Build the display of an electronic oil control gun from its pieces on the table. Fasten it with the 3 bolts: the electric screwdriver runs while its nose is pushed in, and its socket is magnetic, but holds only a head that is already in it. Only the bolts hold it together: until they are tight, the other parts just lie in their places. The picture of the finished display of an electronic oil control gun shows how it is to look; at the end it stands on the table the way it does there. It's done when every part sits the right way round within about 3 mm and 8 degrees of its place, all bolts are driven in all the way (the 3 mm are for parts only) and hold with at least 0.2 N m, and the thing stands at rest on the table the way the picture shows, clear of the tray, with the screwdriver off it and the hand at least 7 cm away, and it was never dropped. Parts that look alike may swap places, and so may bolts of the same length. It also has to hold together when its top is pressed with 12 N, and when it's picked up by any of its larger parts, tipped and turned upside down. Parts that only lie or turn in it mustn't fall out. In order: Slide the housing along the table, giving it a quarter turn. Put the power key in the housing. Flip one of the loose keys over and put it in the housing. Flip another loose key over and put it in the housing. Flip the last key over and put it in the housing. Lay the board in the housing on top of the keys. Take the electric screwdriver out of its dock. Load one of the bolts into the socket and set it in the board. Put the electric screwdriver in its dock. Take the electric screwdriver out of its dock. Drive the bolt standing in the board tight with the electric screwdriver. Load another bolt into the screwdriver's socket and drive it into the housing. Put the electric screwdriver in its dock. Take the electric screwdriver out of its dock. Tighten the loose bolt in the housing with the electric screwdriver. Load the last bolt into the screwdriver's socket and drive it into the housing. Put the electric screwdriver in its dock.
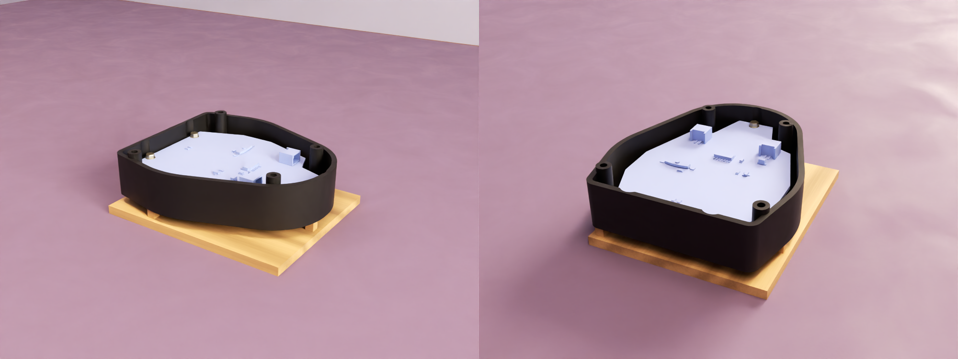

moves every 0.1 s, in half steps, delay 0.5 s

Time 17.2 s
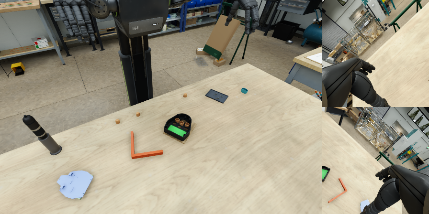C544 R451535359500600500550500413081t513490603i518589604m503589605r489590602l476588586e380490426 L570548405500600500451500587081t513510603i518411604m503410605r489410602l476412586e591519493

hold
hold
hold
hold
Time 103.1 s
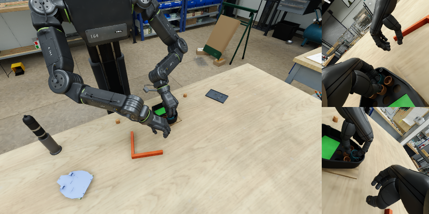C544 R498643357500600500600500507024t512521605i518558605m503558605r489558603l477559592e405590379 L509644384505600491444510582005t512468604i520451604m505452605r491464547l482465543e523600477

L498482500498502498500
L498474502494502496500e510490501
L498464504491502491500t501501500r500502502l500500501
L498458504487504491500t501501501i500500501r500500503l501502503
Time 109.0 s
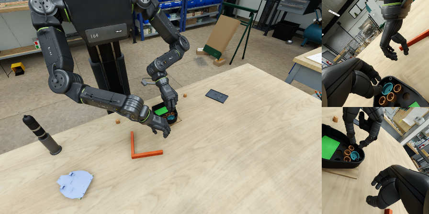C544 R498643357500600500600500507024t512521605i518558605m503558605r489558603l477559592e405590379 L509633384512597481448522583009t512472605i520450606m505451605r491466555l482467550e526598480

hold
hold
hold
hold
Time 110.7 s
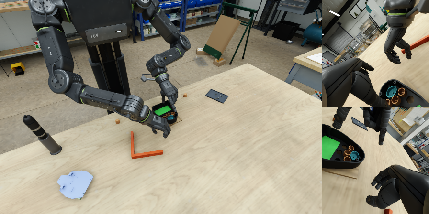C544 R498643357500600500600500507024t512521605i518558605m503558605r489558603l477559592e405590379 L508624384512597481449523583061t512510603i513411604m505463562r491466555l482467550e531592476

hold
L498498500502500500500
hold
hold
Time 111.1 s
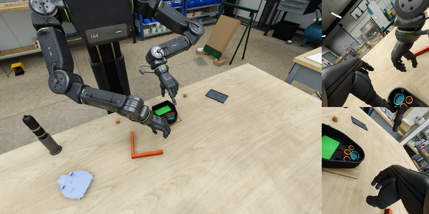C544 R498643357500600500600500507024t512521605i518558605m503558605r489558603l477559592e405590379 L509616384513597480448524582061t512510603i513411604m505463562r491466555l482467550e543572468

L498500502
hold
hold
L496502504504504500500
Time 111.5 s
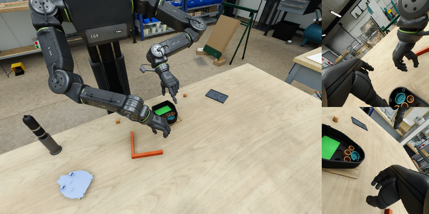C544 R498643357500600500600500507024t512521605i518558605m503558605r489558603l477559592e405590379 L509616384512597481448523582061t512510603i513411604m505463562r491466555l482467550e543571467

L493506508510508501500e496510506
L491512513516514499500e493520512
L489518519522520499500e491530517
L486524525526528500500e488536525
L486526531530536502500e484542533
L488528537532546502500e481546541
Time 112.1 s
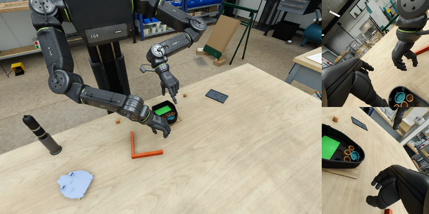C544 R498643357500600500600500507024t512521605i518558605m503558605r489558603l477559592e405590379 L508616384512598483450520584061t512510603i513411604m505463562r491466555l482467550e543571468

L489528543532554504500e477548549
L495528550528560506500e474550556
L501526552522564507500e470548564
L508524557516568507500e467546572
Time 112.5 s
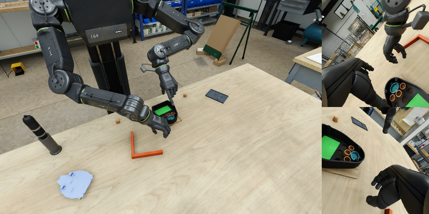C544 R498643357500600500600500507024t512521605i518558605m503558605r489558603l477559592e405590379 L506621389510599497464506593061t512510603i513411604m505463562r491466555l482467550e541577472

L518520559508570507500e465540576
L528516562498570504500e465534582
L536512564488568501500e464526586
L544508565480566499500e462518588
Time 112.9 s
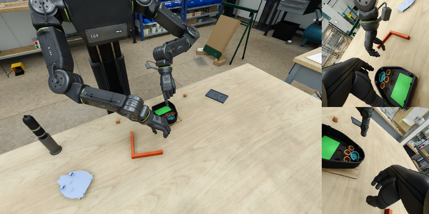C544 R498643357500600500600500507024t512521605i518558605m503558605r489558603l477559592e405590379 L505626397508599512499488599061t512510603i513411604m505463562r491466555l482467550e537586482

L550504565474560494500e462508586
L556498564471554490500e465500582
L558494564469548484500e467494578
L558490560467542480500e469490570
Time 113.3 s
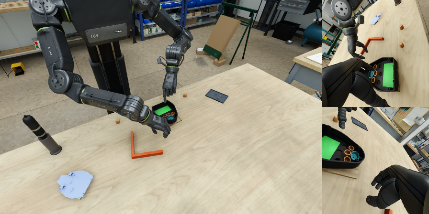C544 R498643357500600500600500507024t512521605i518558605m503558605r489558603l477559592e405590379 L510629408509599508541489591061t512510603i513411604m505463562r491466555l482467550e531592497

L557486556467538478500e474486564
L553484550471532478500
L545482543475526478500
L538484537479520479500
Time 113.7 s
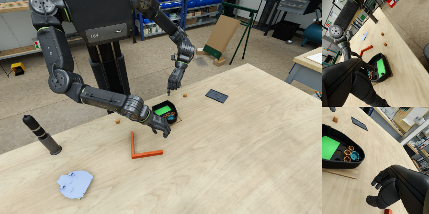C544 R498643357500600500600500507024t512521605i518558605m503558605r489558603l477559592e406590379 L519629419513598487569501572061t512510603i513411604m505463562r491466555l482467550e524592513

L528486528485514483500
L519490519491508487500
hold
L502496504498502498500
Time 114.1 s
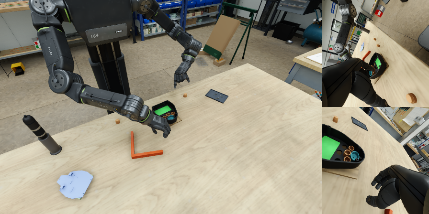C544 R498643357500600500600500507024t512521605i518558605m503558605r489558603l477559592e406590379 L530626428520592465583503556061t512510603i513411604m505463562r491466555l482467550e520589524

hold
hold
hold
hold
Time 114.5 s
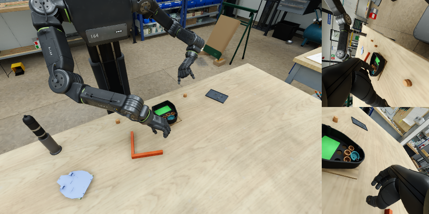C544 R498643357500600500600500507024t512521605i518558605m503558605r489558603l477559592e406590379 L534624431524587457587500550061t512510603i513411604m505463562r491466555l482467550e518587528

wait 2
L496504500t500496501i500504501
L496516500t500490501i500510501
L496530500500500498500t500487501i500511501
L496546502t500487500i500513500
L496552502t500489500i500513500
L496548502t500488500i500513500
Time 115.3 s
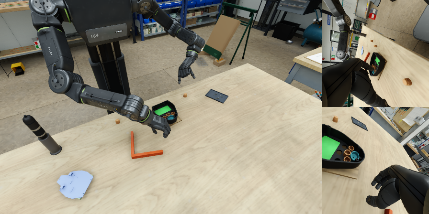C544 R498643357500600500600500507024t512521605i518558605m503558605r489558603l477559592e406590379 L534624431524587457587501549061t512510603i513411604m505463562r491466555l482467550e518588528

L496536502t500495500i500504500
L496520502t501492500i501507500m500500498r500500498l500500499
Lt501488499i501510499m500500497l500500498
Lt501488498i501511498r500500497
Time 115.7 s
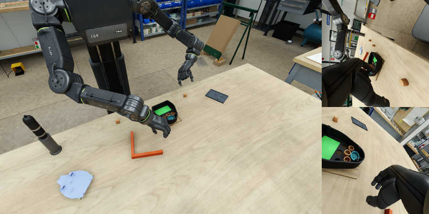C544 R498643357500600500600500507024t512521605i518558605m503558605r489558603l477559592e406590379 L534630431525587457587500549039t513495605i513426605m505463562r491466555l482467550e516590527

Lt500489498i500510498m500500497l501500498
Lt499505501i499494501m500500502r500500502l500500502
Li499492502m500500502r500500502l500500502
hold
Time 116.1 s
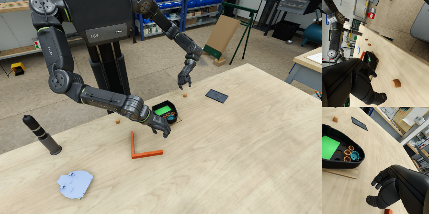C544 R498643357500600500600500507024t512521605i518558605m503558605r489558603l477559592e406590379 L534636431525587457587500549023t513486605i513437605m505463561r491467554l482467549e515591527

Lm500500502r500500501l500500501
hold
hold
hold
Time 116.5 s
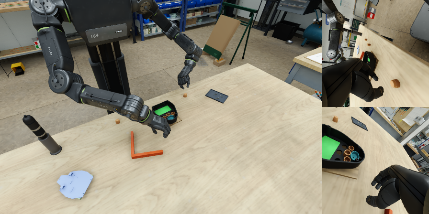C544 R498643357500600500600500507024t512521605i518558605m503558605r489558603l477559592e406590379 L534637431525587457587500549013t513478604i513442605m505463560r491467554l482467549e515591527

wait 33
L498498500500502500500
L500498502500510500500
L502498502500522500500
L506498502500530498500
L506502502500534500500
L506516502500532500500
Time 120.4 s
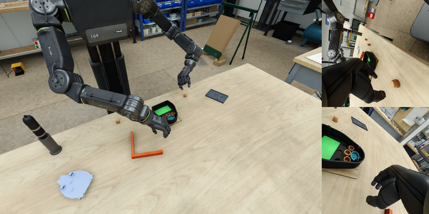C544 R498643357500600500600500507024t512521605i518558605m503558605r489558603l477559592e406590379 L534636431525587457587500549021t512483605i513438605m505463562r491467555l482467550e515591527

L502532502500526500500e524496477
L500546502e519494483
L498548502
L498542502
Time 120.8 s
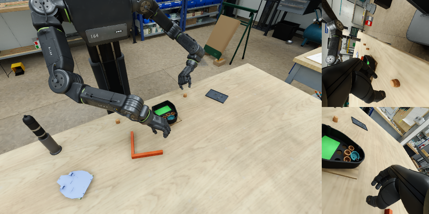C544 R498643357500600500600500507024t512521605i518558605m503558605r489558603l477559592e406590379 L534637431518587453594500535021t512483605i513438605m505463562r491467555l482467550e519590524

L498534502
L498526502
L498520502
L498512500
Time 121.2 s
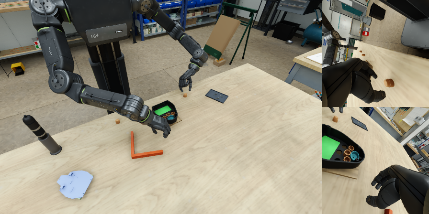C544 R498643357500600500600500507024t512521605i518558605m503558605r489558603l477559592e405590379 L535643432512587452597500524021t512483605i513438605m505463562r491467555l482467550e522589521

hold
hold
Lt500495500i500504500
Lt500493500i500509500
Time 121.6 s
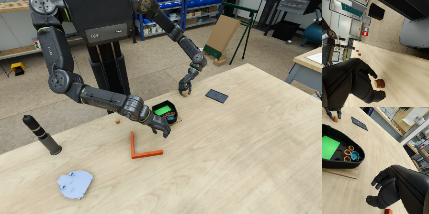C544 R498643357500600500600500507024t512521605i518558605m503558605r489558603l477559592e405590379 L535650432512587451597500524021t512483605i513438605m505463562r491467555l482467550e521592520

L498498502t500493500i500511500
Lt500494500i500506500
Lt500495500
Lt501496499i501505499
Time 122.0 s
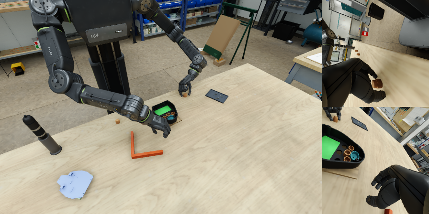C544 R498643357500600500600500507024t512521605i518558605m503558605r489558603l477559592e406590379 L535650432512587451597500524019t512483605i513438605m505463562r491467555l482467550e520592519

Lt501495498i501508498m500500497r500500498l500500498
hold
Lt500492498i501509498r500500497l501500498
Lm500500497l501500498
Lr500500498
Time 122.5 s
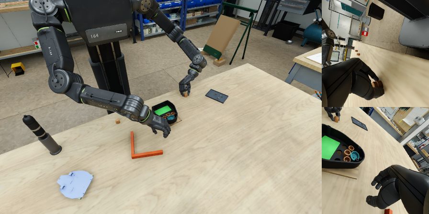C544 R498643357500600500600500507024t512521605i518558605m503558605r489558603l477559592e406590379 L535650432512587452597500524009t512476605i513446606m505463562r491467555l482467550e520592519

Lm500500497r500499498l500499498
Lt501492498
hold
Lm500500499r500499499l500499499
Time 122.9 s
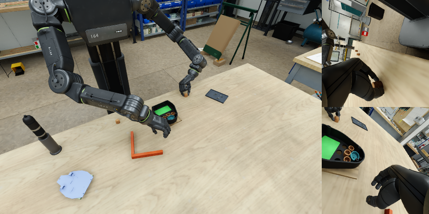C544 R498643357500600500600500507024t512521605i518558605m503558605r489558603l477559592e406590379 L535650432512587452597500524009t513477605i513448606m505463560r491467553l482467548e520592519

L498490500502498502500
L498482500504496504500r500499499
L498482498507486510500
L498486498513478517500
L500492498517472521500
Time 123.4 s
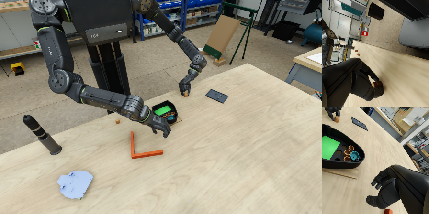C544 R498643357500600500600500507024t512521605i518558605m503558605r489558603l477559592e406590379 L535650432512587452597500524008t512476605i513448606m506463556r492466551l482466546e520592519

L500494498517470523500
L500494498516470525500
L500494498516468525500
L500494498518468525500
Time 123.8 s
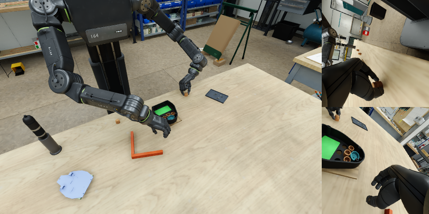C544 R498643357500600500600500507024t512521605i518558605m503558605r489558603l477559592e406590379 L535648432511589455596503529008t512476605i513448606m506463556r492465550l482465545e521591519

L500494498518468525500
L500494498519470523500
L500494498519470523500
L500496498519470523500
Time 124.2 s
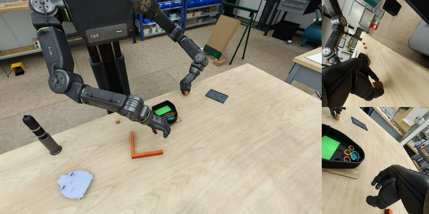C544 R498643357500600500600500507024t512521605i518558605m503558605r489558603l477559592e406590379 L535647432504594466587513547008t512476605i513448606m506463556r492465550l482465545e522591518

L500496498516468525500
L500498500516468525500
L500498500516470525500
L500500500519470523500
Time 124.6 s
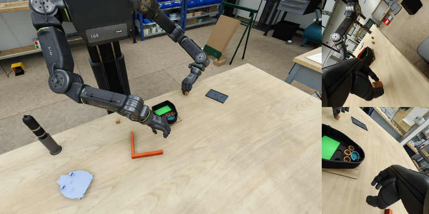C544 R498643357500600500600500507024t512521605i518558605m503558605r489558603l477559592e405590379 L535647431495597478574519565008t512476605i513448606m506463556r492465550l482465545e522591517

L500500498519470523500
L500502498519468523500
L500502500518468525500
L502504500518468525500
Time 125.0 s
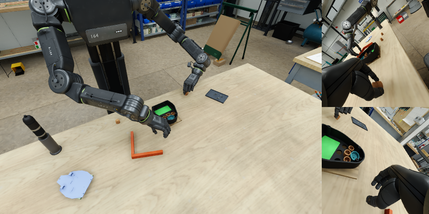C544 R498643357500600500600500507024t512521605i518558605m503558605r489558603l477559592e405590379 L535647431483598486557521580008t512476605i513448606m506463556r492465550l482465545e523592517

L502502500516470525500
L502502500517470523500
L502502500517470523500
L500504500519468523500t502493499
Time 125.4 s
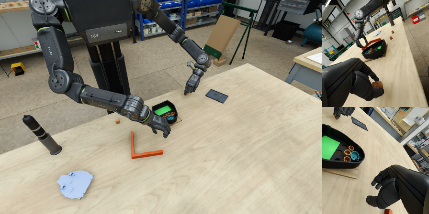C544 R498643357500600500600500507024t512521605i518558605m503558605r489558603l477559592e405590379 L535647431471595493537518591008t512476605i513448606m506463556r492465550l482465545e523592516

L500504500519470523500
L500506502517474521500
L502506502511480517500t500492498
L500508500507486508500
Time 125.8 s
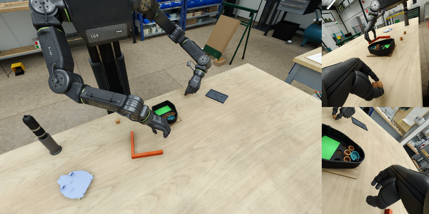C544 R498643357500600500600500507024t512521605i518558605m503558605r489558603l477559592e405590379 L536647431457590496516512598008t512476605i513448606m506463556r492465550l482465545e523592515

L498510500
hold
L496508502500500500500
hold
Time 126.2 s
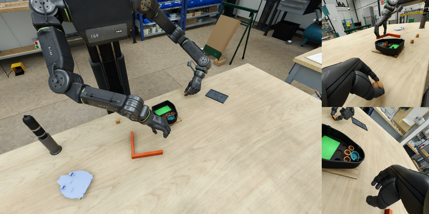C544 R498643357500600500600500507024t512521605i518558605m503558605r489558603l477559592e405590379 L536649431445584497498502600008t513476605i513448606m506463556r492465550l482465545e522593515

hold
Lt499492498
hold
hold
